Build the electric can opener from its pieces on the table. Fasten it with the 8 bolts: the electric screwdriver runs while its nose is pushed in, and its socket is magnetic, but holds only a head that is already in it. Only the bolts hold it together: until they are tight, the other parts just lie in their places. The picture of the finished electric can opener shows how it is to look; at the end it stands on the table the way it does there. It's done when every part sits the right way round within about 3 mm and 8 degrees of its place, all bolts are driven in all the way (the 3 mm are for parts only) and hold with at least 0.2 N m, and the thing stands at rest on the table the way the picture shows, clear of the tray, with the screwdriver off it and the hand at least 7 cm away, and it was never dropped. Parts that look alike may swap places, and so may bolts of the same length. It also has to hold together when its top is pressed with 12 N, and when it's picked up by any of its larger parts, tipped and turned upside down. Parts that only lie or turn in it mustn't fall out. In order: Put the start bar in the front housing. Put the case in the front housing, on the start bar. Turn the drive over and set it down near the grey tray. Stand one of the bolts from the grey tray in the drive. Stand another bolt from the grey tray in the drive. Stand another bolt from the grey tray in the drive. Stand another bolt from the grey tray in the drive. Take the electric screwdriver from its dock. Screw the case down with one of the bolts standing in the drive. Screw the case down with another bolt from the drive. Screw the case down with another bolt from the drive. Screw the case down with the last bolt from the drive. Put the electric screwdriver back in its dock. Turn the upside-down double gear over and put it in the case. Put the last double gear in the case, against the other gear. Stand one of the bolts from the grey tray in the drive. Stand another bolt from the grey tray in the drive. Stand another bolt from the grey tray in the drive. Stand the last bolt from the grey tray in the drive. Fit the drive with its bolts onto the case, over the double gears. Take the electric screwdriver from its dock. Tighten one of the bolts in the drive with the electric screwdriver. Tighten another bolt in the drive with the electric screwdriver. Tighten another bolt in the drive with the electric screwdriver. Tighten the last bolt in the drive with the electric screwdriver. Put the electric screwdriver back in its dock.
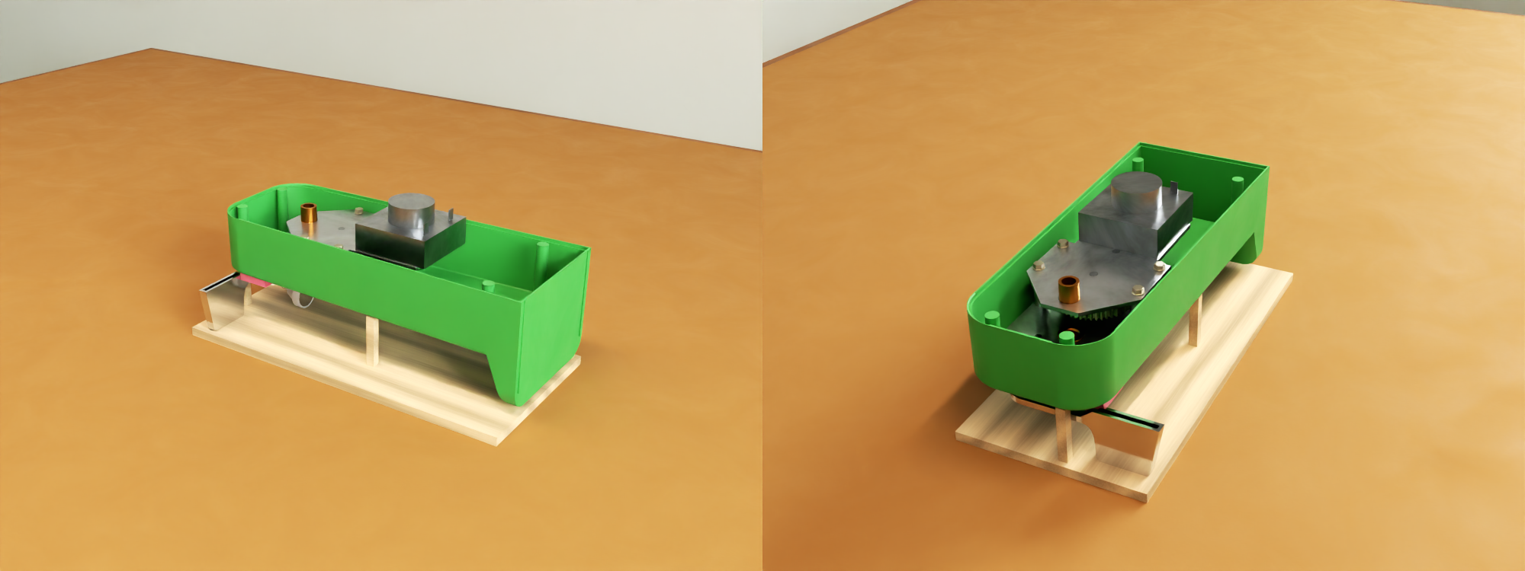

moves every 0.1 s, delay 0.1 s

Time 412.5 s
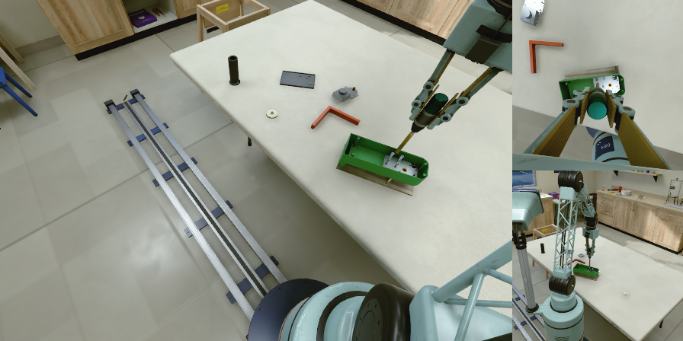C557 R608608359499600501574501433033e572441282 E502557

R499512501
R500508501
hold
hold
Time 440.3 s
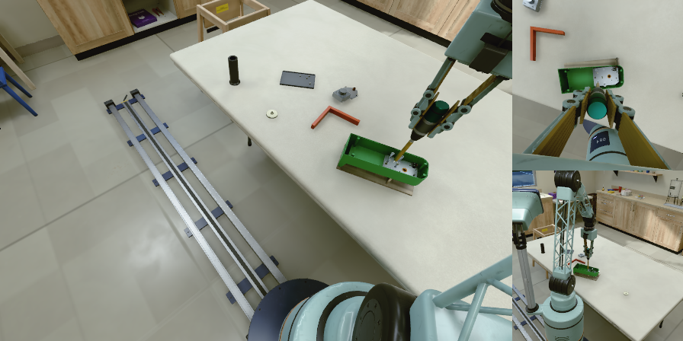C557 R603606351499600501578501437033e569439275 E502557

R500513500
R500507499
hold
hold
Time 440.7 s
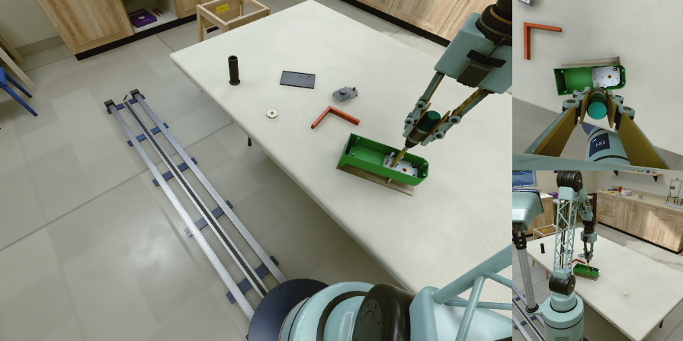C557 R603612351500600501578501437033e570440278 E502557

hold
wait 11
R499501501
R499502501
R499503500
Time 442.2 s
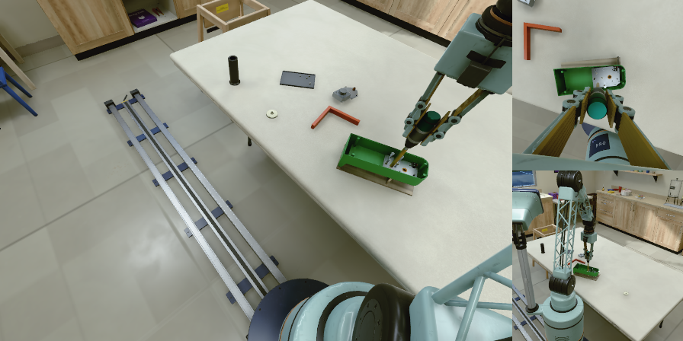C557 R603612351500600501578501437033e571440278 E502557

R500502499
R500501500
R500500500
R501500501
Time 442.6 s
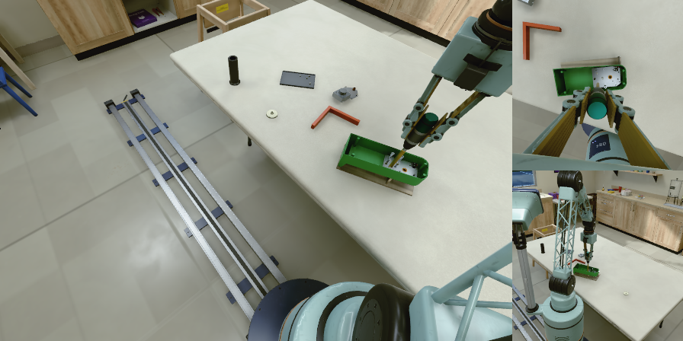C557 R603613351500600501578501437033e571440279 E502557

R501501501
R499501500
R498501499
R499501498
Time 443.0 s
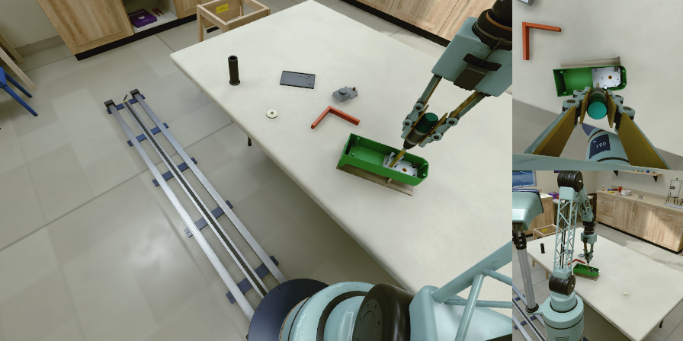C557 R603613351500600501578501437033e571440279 E502557

R502500499
R501499501
R499499501
R499500500
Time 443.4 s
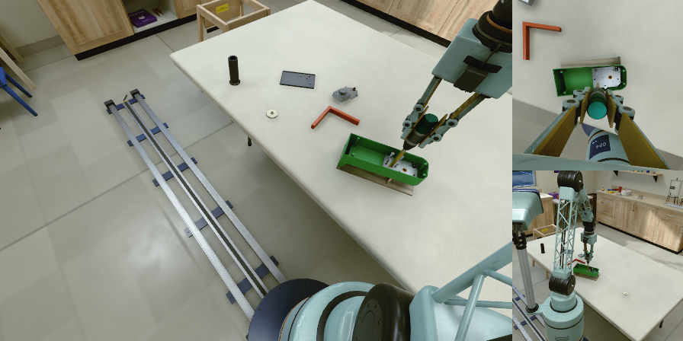C557 R603614351499600501578501437033e571440280 E502557

R500499498
R501499500
R500499502
R499499501
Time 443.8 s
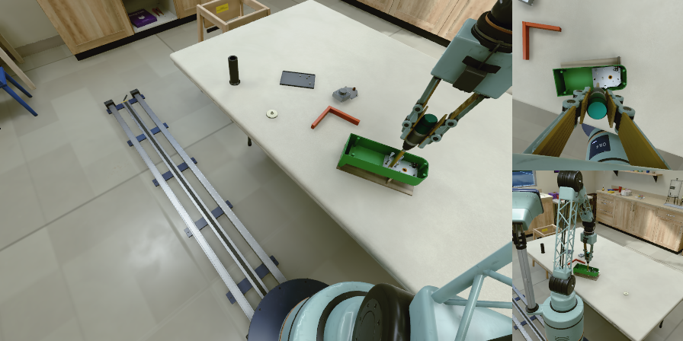C557 R603613351499600501578501437033e571440280 E502557

R499500499
hold
R501500500
hold
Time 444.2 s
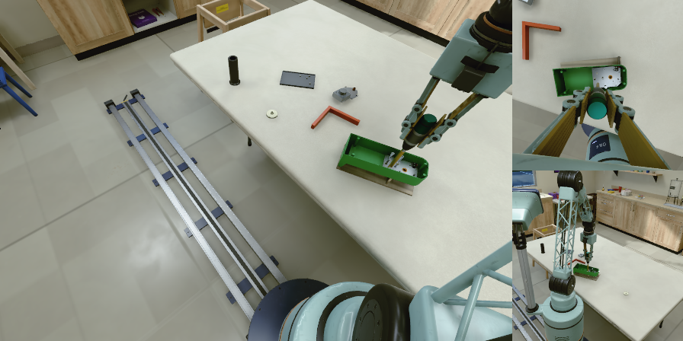C557 R603614351500600501578501437033e571440280 E502557

hold
hold
hold
hold
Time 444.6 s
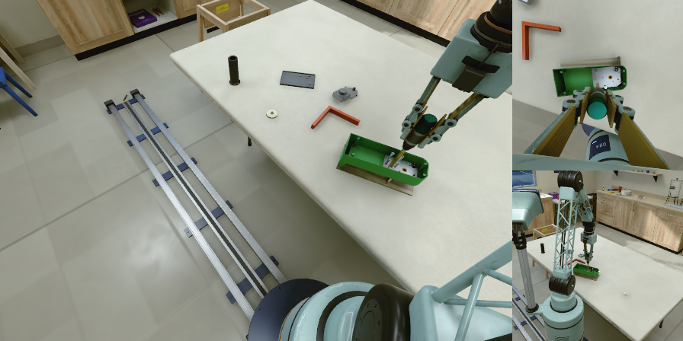C557 R603614351500600501578501437033e571440280 E502557

hold
hold
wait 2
R500500500
R500502500
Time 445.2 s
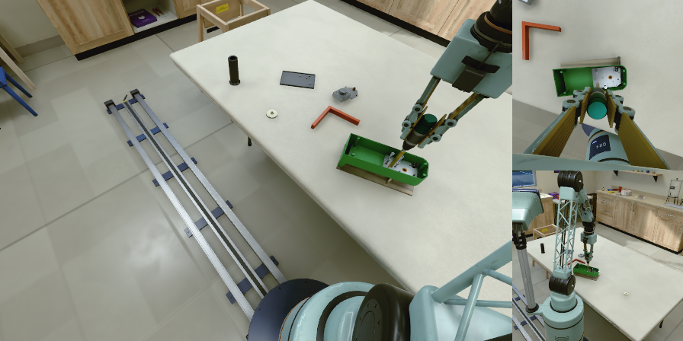C557 R603614351500600501578501437033e571440280 E502557

R500503500
R500503500
R500503500
R500504500
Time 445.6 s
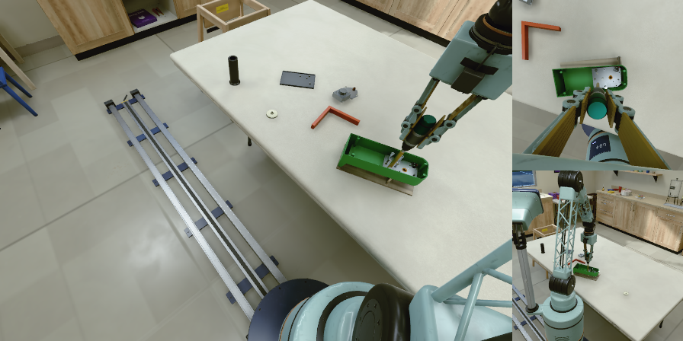C557 R603615351499600501578501437033e572441281 E502557

hold
R500503499
R500504499
R500504500
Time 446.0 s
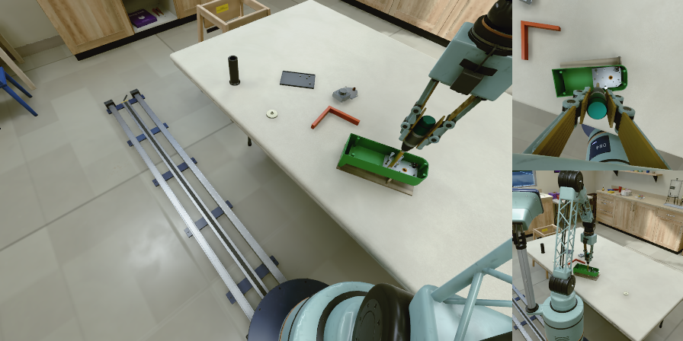C557 R603615351499600501578501437033e572441281 E502557

R500504500
hold
R500504499
hold
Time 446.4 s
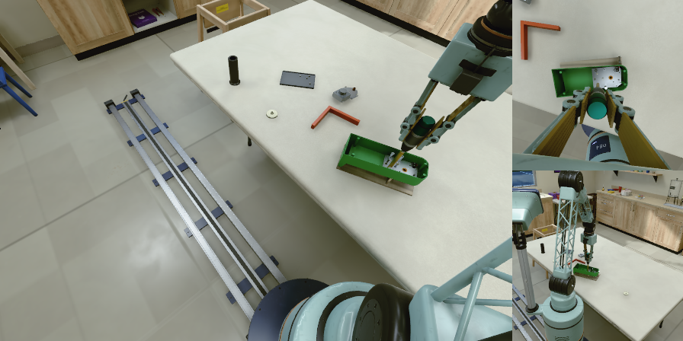C557 R603616351499600501578501437033e572441282 E502557

R500504500
R500504500
R500505500
hold
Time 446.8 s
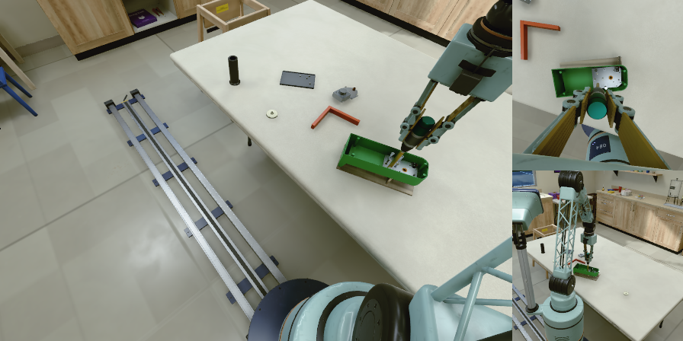C557 R603616352499600501578501437033e572441282 E502557

hold
hold
hold
R500505499
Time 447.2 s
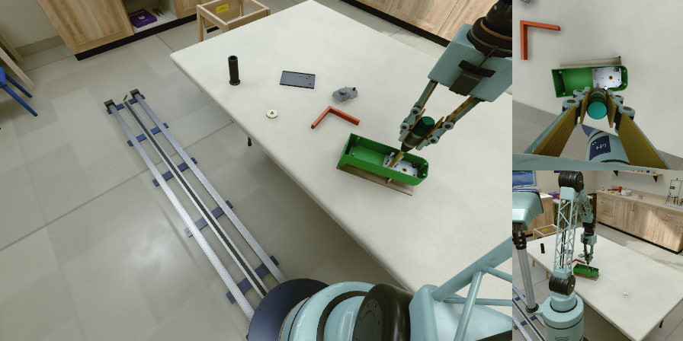C557 R603616352499600501578501437033e572441282 E502557

hold
hold
hold
hold
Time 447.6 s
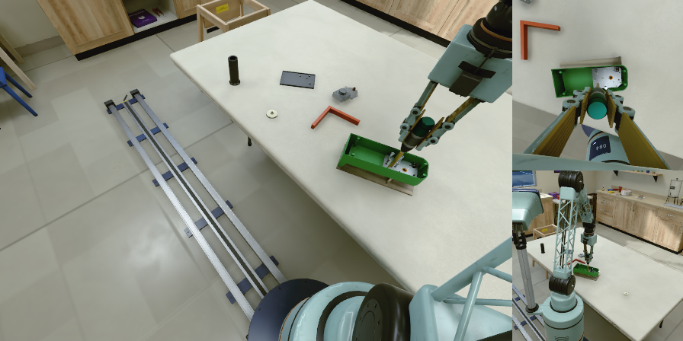C557 R603616351499600501578501437033e572441282 E502557

hold
R500505500
hold
hold
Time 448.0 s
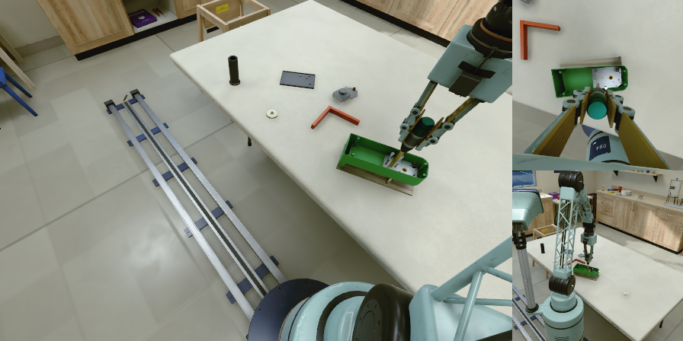C557 R603616352499600501578501437033e572441282 E502557

hold
hold
hold
R500505500
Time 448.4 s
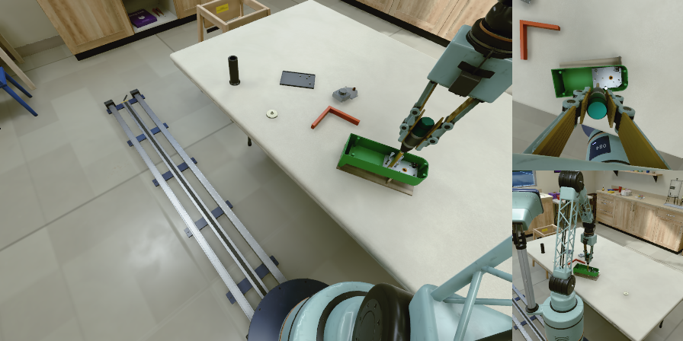C557 R603616352499600501578501437033e572441282 E502557

hold
hold
hold
R500505499
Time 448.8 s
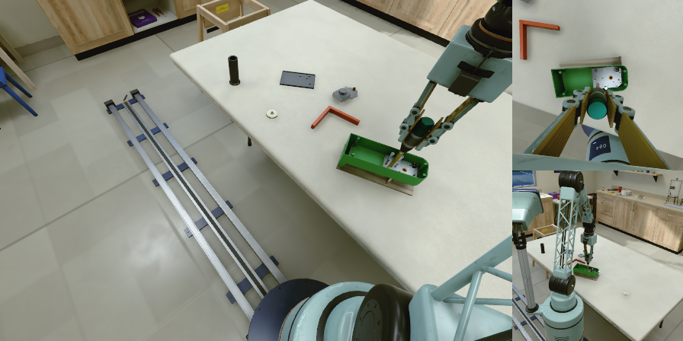C557 R603617352499600500578501438033e572441283 E502557

hold
hold
hold
hold
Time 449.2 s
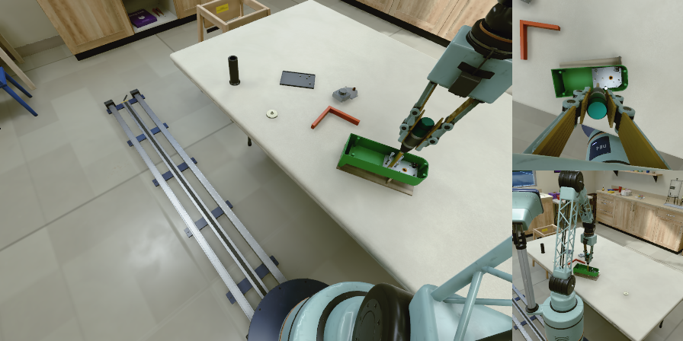C557 R603617351499600501578501437033e572441282 E502557

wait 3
R500503500500499500500
R500500499500497500500
R500497499500496499500
R500496499500496499500
